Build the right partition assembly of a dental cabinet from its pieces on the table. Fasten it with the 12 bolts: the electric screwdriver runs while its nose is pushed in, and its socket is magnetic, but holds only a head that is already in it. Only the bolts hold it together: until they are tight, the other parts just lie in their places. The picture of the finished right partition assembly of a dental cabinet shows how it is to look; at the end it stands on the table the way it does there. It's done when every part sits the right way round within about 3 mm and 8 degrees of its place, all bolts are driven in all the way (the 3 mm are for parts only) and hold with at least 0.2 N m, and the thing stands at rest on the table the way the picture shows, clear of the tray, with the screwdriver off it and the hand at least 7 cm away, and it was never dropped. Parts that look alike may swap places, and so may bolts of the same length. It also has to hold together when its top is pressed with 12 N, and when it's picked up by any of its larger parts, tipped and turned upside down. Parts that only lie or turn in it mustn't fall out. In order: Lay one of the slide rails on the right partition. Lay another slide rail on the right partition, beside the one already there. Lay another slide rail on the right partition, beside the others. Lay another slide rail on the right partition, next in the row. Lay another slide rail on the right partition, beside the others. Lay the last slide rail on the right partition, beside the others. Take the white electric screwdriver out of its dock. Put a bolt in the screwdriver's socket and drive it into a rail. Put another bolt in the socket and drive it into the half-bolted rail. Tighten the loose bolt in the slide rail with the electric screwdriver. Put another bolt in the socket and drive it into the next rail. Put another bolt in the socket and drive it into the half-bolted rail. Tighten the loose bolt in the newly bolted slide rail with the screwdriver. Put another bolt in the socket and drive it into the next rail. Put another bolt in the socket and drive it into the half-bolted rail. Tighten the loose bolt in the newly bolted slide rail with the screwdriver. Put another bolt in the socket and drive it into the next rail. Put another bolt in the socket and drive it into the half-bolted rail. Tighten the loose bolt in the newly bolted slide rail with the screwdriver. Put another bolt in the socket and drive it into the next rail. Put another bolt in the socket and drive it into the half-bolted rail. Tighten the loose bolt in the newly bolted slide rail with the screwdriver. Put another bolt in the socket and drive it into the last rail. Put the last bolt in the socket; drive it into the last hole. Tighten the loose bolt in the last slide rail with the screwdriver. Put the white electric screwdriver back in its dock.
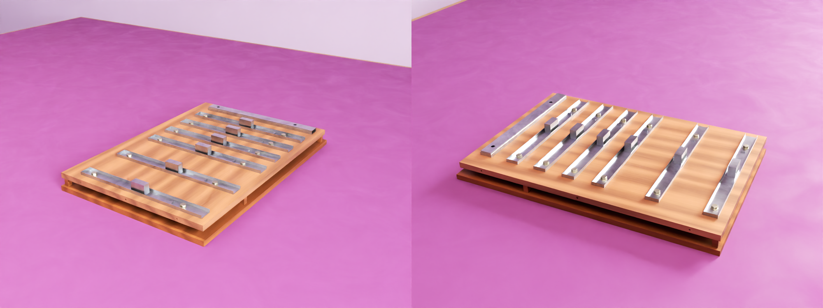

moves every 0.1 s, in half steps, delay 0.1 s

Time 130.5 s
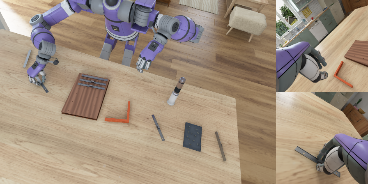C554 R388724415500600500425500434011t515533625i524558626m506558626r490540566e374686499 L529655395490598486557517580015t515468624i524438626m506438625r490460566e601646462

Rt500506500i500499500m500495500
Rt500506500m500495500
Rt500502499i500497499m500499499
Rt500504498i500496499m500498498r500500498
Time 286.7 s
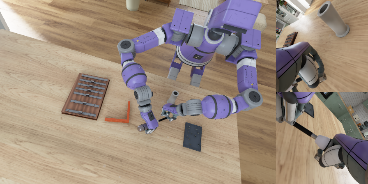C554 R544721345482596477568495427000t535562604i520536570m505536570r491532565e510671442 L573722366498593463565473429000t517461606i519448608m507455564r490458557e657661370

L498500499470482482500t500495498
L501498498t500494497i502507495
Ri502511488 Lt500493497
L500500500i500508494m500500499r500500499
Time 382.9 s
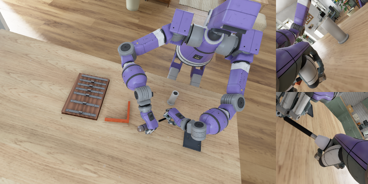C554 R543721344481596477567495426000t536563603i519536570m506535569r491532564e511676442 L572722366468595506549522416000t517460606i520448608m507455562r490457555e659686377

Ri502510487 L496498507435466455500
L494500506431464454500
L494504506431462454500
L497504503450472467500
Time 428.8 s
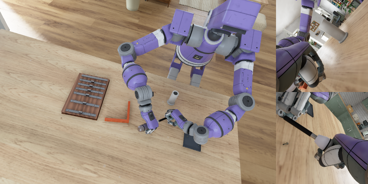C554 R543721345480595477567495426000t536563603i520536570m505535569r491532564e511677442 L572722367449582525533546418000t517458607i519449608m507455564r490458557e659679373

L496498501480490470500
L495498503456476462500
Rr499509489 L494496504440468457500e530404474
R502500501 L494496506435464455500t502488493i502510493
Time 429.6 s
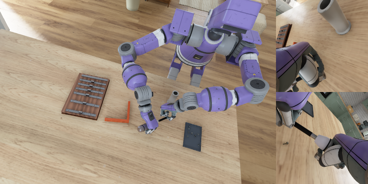C554 R543721345481595477567495426000t536563603i520536570m505535569r491532564e512676442 L573722365512585449567455441000t518458607i520449608m507455563r490457556e649640372

L499498497493494496500i501507495r500501501e482486509
Re496508499 Lt501493496i500506496m500501502r500501502
Le497494503
Re497508501 Lm500501502
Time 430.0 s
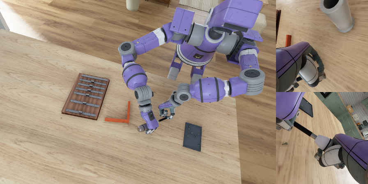C554 R543721345481595477567495426000t536563603i520536570m506535569r491532564e512676442 L573723365515583447568452444000t518458607i520449608m507455564r490458557e647639373

L496496499500500500500
Ri501510487m500508490
hold
Lr500500501
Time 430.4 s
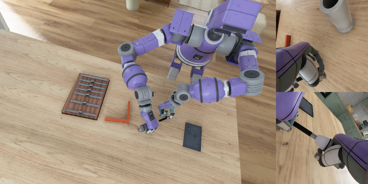C554 R543721345481595477567495426000t536563603i520536570m506535569r491532564e512677442 L573722365515583447567452444000t518458607i521449608m507456566r490458558e647639373

L500500500502500501500t500494496i500505496
L502500501507504504500t500495497i499504497
L504500501507504504500t500496497
L504502501505502504500i500504498r500501500e507498498
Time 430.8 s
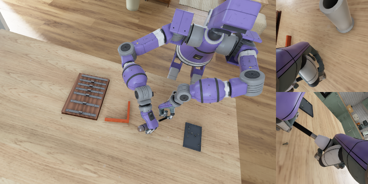C554 R544721345481595477567495426000t536563603i520536570m506535569r491532564e512677442 L573722365512585449567455441000t517458607i519449608m507456566r490458559e649640372

L504504506504502501500i501504498
Rm499508490 L510504508507504504500t501496498
L516508509516510514500t501497498i501503498m499500501
Ri502510487 L517506506532522532500i500503498r500500501
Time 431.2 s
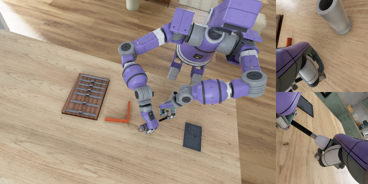C554 R544721345481595477567495426000t536563603i520536570m505535569r491532564e512676442 L574723367508588452567460438000t517458607i520449608m507456566r490458559e654642371

L517508506544532546500m500500502
L516506503547536555500
Rm500508490 L513506500540530551500r500500501
L507504498520516528500
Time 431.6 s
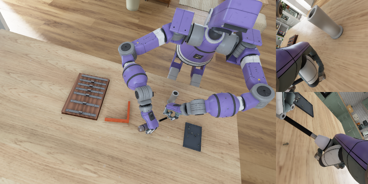C554 R544721345480595477567495426000t536563603i520536570m505535569r491532564e512676442 L576725369469594483557504418000t517458607i519449608m507456568r490458560e674666369

L502502501506504508500
hold
hold
hold
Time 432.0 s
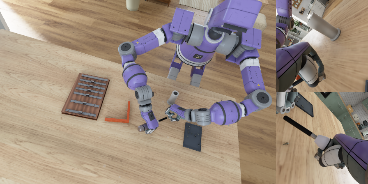C554 R544721345480595477567495426000t536563603i520536570m506535569r491532564e512676442 L576725369461592490553513416000t517458607i519449608m507456568r490458560e675669370

Rm501508490
hold
hold
hold
hold
Rm500508490
hold
hold
hold
hold
hold
hold
Rm499508490
hold
hold
hold
hold
Ri501510488m500508490
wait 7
Rm501508490
hold
hold
hold
hold
Rm500508490
hold
hold
Ri502510487
hold
hold
hold
hold
hold
hold
Rm499508490
hold
hold
hold
hold
Rm500508490
hold
hold
hold
Rr499510489
hold
hold
Ri501510487
Rm501508490
hold
R498496499
R497494497
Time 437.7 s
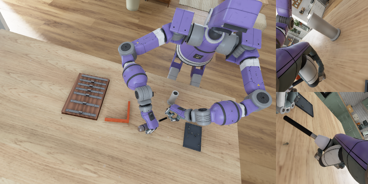C554 R544721345480595477567495426000t536563603i520536570m506535569r491532564e512676442 L576725369461592490553513416000t517458607i519449608m507456568r490458560e675668370

R493488496
R489484494m500508490
R480476496 L498496499501498498500
R475470498 L494490498502494494500
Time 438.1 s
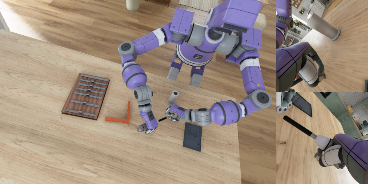C554 R541718344480595477567496426000t536563603i520536570m506535569r491532564e512675442 L576725369462592490553513416000t517458607i519449608m507456568r490458560e674668370

R463468505 L487482494503484491500t500498499i500501499m500500501r500500501
R450472511 L480474489504472487500t501503499i500497500m500500502r500501503
R440478516 L473472487506460481500t500506500i499493500r500501505
R433480518 L468478483508452477500t500506500i499493500m499500502r500501505e458436494
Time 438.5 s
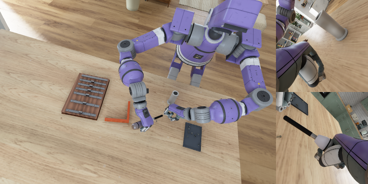C554 R533713345480595476567495426000t536563603i520536570m506535569r491532564e509672445 L574721367471595487566510426000t517459606i519448608m507456569r490459562e670661369

R426482520i502510487 L465484480508446475500m499500502
R426480520 L466492481508444475500t500502500m500500502
R430480521 L467496479508444475500m500500502
R430478521m499508490 L468498477508442477500m500500502
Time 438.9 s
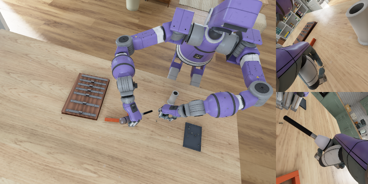C554 R517709349481595476567495426000t536563603i520536570m506535569r491532564e507669450 L567718363495599487591499458000t517464606i518441608m506456571r490460566e658648369

R430480521 L467504479506440481500m500500502e432454520
R430482519 L467510479507442485500m500500502
R437484517 L473514480507450498500
R447486514 L480520483508460515500e498510499
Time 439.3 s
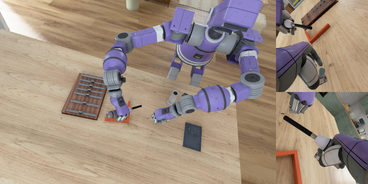C554 R501705354481595476567495426000t536563603i520536570m505535569r491532564e506667452 L560720358512599495599488502001t517465606i518441608m506456574r490460566e646642373

R463488509m500508490 L489518488506476525500
R479492506 L497514495504490527500
R491494503 L499504497500496519500
R497496501 L500502500
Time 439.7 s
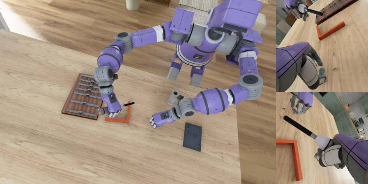C554 R495704355481595476567495426000t536563603i520536570m505535569r491532564e506666452 L558723357497600499599503513001t517465606i518441608m506456574r490460566e651645371

Rr500509489
hold
hold
hold
hold
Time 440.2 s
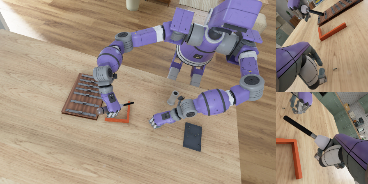C554 R495704355481595477567495426000t536563603i520536570m505535569r491532564e506666452 L558723356495600499599505514001t517465606i518441608m506456574r490460566e651645371

Ri501510487m501508490
hold
Rr499509489
hold
Rm500508490
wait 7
Rm499508490
hold
Ri502510487
hold
hold
Rm500508490
hold
hold
hold
Rr499509488
hold
hold
hold
hold
Le507512498
Rm501508490 Le515534494
L500502500502500501500e521550494
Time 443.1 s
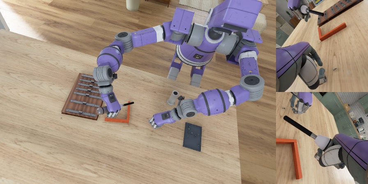C554 R495703355481595476567495426000t536563603i520536570m505535569r491532564e506666452 L558723357495600498599505514001t517465606i518441608m506456574r490460566e652648371

Le523560495
Re497494503 Le520562498
Ri501510487r499509489 Le516566503
Rm500508490 L500498500e512566508
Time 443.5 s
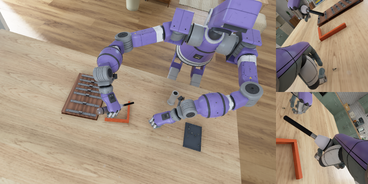C554 R495703355480595476567495426000t536563603i520536570m506535569r491532564e505665452 L558723357495600499599505513001t517465606i518441608m506456574r490460566e656662370

Le508566513
Le503566516
Le498564520
Le494564523
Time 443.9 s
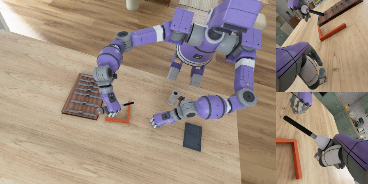C554 R495704355481595477567495426000t536563603i520536570m506535569r491532564e505665452 L558723357495600500599505513001t517465606i518441608m506456574r490460566e657676374

Le492550523
Rm499508490
Rr499510489
hold
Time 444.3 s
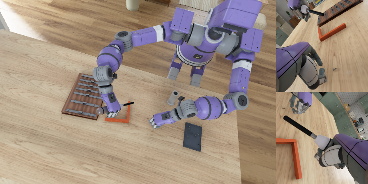C554 R495703355480595477567495426000t536563603i520536570m505535569r491532564e505665452 L558723357495600500599505513001t517465606i518441608m506456574r490460566e656682377

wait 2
Rm500508490
L501502503
L502504507
Ri502510487 L503504509
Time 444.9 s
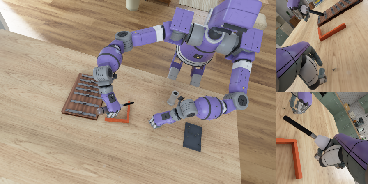C554 R495704355481595477567495426000t536563603i520536570m505535569r491532564e505665452 L558724357495600499599505514001t517465606i518441608m506456574r490460566e657682377

L503504511
L503506511
Rm501508490 L501506509500498500500
L501506509
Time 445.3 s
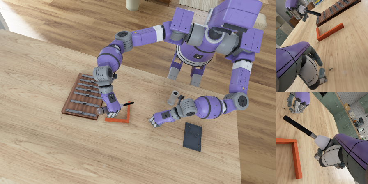C554 R495704355481595477567495426000t536563603i520536570m506535569r491532564e505665452 L559725359495600499599505514001t517465606i518441608m506456574r490460566e658684377

L503506511
L503504509
L504504508
Rm500508490 L501506509
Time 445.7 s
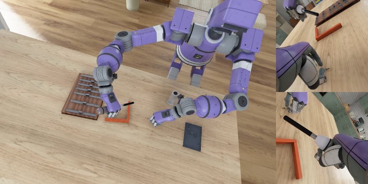C554 R495703355481595477567495426000t536563603i520536570m506535569r491532564e505665452 L559726361495600499599505514001t517465606i518441608m506456574r490460566e658685377

L501506511
L503504511500498500500
L503506509
L501506509
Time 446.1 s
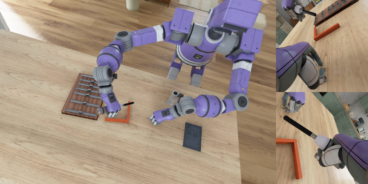C554 R495703355481595477567495426000t536563603i520536570m506535569r491532564e505665452 L560727363495600499599505515001t517465606i518441608m506456574r490460566e659686378

L502506507
L501506503
Rm499508490
L500504500
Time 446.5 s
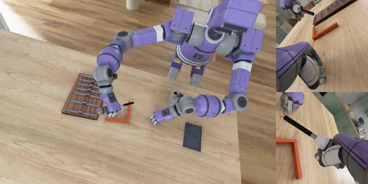C554 R495704355481595477567495426000t536563603i520536570m506535569r491532564e505665452 L560728364495600499599505515001t517465606i518441608m506456574r490460566e659687378

L500504500
L500504500
L500504500
L500504500
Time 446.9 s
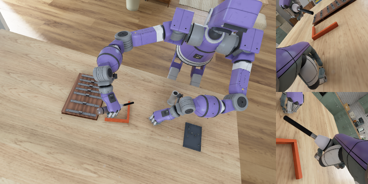C554 R495704355481595477567495426000t536563603i520536570m505535569r491532564e505665452 L560729364495600499599505515001t517465606i518441608m506456574r490460566e659687378

Rm500508490 L500504500
L502506501
L500500500
hold
L500500500
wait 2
Rm501508490
hold
Rr500510489 Lt501501501
L500502500
L500504500t500496500i500505500
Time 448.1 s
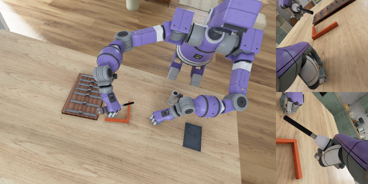C554 R495703355481595477567495426000t536563603i520536570m506535569r491532564e505665452 L560729364495600499599505515001t518464606i518441608m506456574r490460566e659687378

Rm500508490
Li501505500
Ri501510488 Li501505500
L502500501t500498500
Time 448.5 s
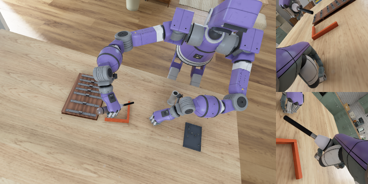C554 R495704355481595477567495426000t536563603i520536570m506535569r491532564e505665452 L559729364495600499599505515000t517461606i519446608m506456574r490460566e659687378

Rr499510489 L501496503t500498500
Rm499508490 L500490500t500500499i500501499
L498484499t500498498i500503498m500500498r500500498
L498486499t501497497i501504497m500500497r500500497
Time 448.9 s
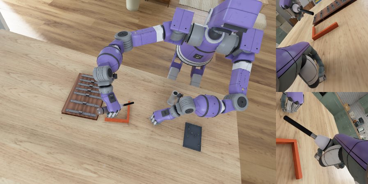C554 R495704355481595477567495426000t536563603i520536570m505535569r491532564e505665452 L560727364495600499599505515000t517461606i519448608m506456574r490460566e659686378

Rr499509489 L500492500m500500497
Lt501496498m500500497r500500497
Li500504498m500500497r500500497
Lm500500497
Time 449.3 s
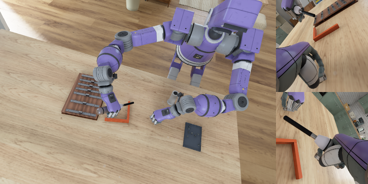C554 R495703355481595477567495426000t536563603i520536570m505535569r491532564e505665452 L559726364495600499599505515000t518461606i520448608m506456570r490460562e659686378

Rm500508490 Lm500500497r500499497
Lm500500497r500499497
Lm500500497
Lm500500497r500499497
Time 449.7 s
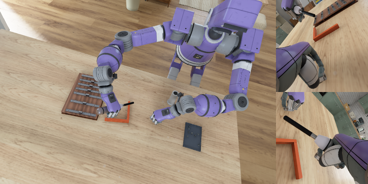C554 R495703355481595477567495426000t536563603i520536570m505535569r491532564e505665452 L560726364495600499599505515000t518461606i519448608m507456566r490459558e659686378

Ri502510487 Lm500500497
Lm500499498r500499498
Lr500499499
Rm501508490 Lm500499499
Rr499509489
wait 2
Ri501510487
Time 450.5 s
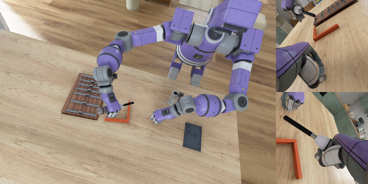C554 R495704355481595477567495426000t536563603i520536570m506535569r491532564e505665452 L560726364495600499599505515000t518461606i519448608m507455562r490457556e659686378

Rm500508490
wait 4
Lt500496498
hold
R504498499m499508490 L500498500
R512500496 L502492501498502499500
R530508491 L506482502496508499500
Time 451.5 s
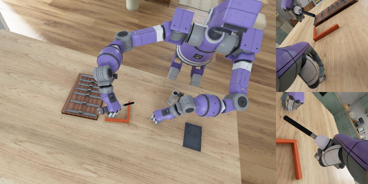C554 R496704355481595477567495426000t536563603i520536570m505535569r491532564e506665452 L560726364495600499599505515000t518461606i519448608m507455562r490457556e659686378

R551514487 L509474503494516500500
R569518483i502510487 L517468506491526501500
R583520479m500508490 L523470508487536500500
R592522476 L528478511483544501500
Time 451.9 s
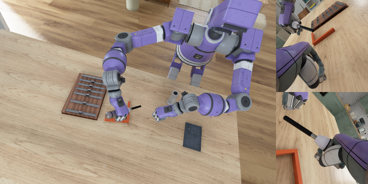C554 R510708351480595477567496426000t536563603i520536570m505535569r491532564e506668451 L563720365494600492600506496000t518461606i519448608m507455562r490457556e662682375

R592524476 L529488514482548503500
R593526474e513514473 L532494513482550504500
R588526476 L532496513484550505500
R584526481 L534498513485550508500
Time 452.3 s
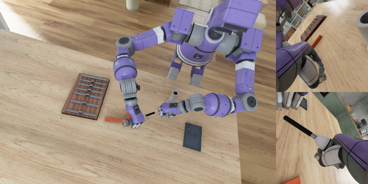C554 R532715345480595477567496426000t536563603i520536570m505535569r491532564e509671445 L570718368485597482589506455000t518461606i519448608m507455562r490457556e669681374

R571526488 L532502511485550508500
R558524496m501508490 L533508509484550510500i501504497
R539520502 L529512507488548511500
R523514506 L524518504490542511500
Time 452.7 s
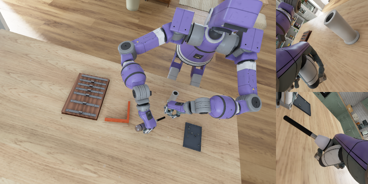C554 R542719344480595477567496426000t536563603i520536570m506535569r491532564e512675442 L575719369472594480570506429000t518461606i519448608m507455562r490457556e675683375

R511506504 L513524500491534510500
R503502503 L501522496494522504500
R499502502501500498500 L490516492497512501500
Rm500508490r499509488 L488510492
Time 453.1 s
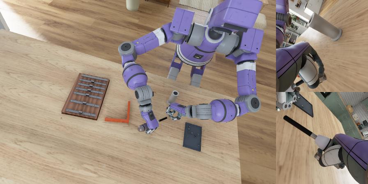C554 R543721345481595477567495426000t536563603i520536570m506535569r491532564e512676443 L576723369464591481556505417000t518461606i519448608m507455562r490457556e674685376

R500498500
L497500497
hold
hold
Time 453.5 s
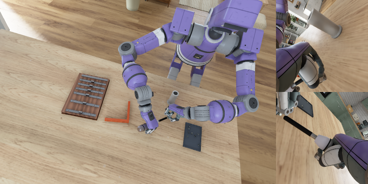C554 R543721345481595477567495426000t536563603i520536570m506535569r491532564e512676443 L575724368464591481556505417000t518461606i519448608m507455562r490457556e672685376

hold
Rm499508490 L502500501499500502500
Ri501510487
L500500500
hold
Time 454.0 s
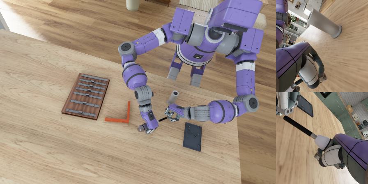C554 R543721345481595477567495426000t536563603i520536570m505535569r491532564e512676443 L575724368463591481556505417000t518461606i519448608m507455562r490457556e673686376

Rr499510489
hold
hold
Rm500508490
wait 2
Rm501508490
hold
Ri502510487
Rr500510489
hold
L500498500507506517500t500492496i501507495m500500501r500500501
L497496497515514543500t501490495i502510494e522540522
L498498493522516560500
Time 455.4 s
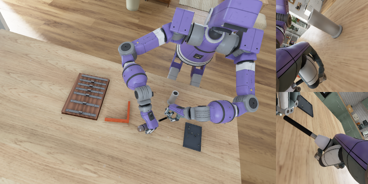C554 R543721345481595477567495426000t536563603i520536570m506535569r491532564e512676443 L574723368455588486552513416000t517461606i519448608m507455563r490457556e675690378

Rm500508490 L497498491527514564500i502510493r500500499
L496500492522510547500t501490494
L496498494513506523500m500500499
Rm499508490r499509489 L495496496
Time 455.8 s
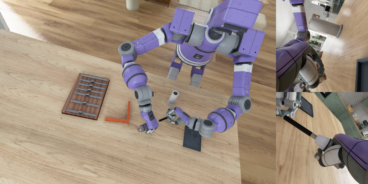C554 R543721345481595477567495426000t536563603i520536570m506535569r491532564e512676443 L572722367424565504533544416000t517460606i520448608m507455563r490457556e673699385

L497498497501500503500
L499500497501500498500
L498502499502502494500
L498500499506506487500
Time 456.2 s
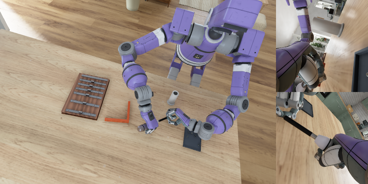C554 R543721345481595477567495426000t536563603i520536570m505535569r491532564e512676443 L572721367424565506532546417000t517460606i520448608m507455562r490457556e672698384

L498498499509512478500
L496498499511514472500
L497498497512514470500
Rm500508490 L499496497511512472500
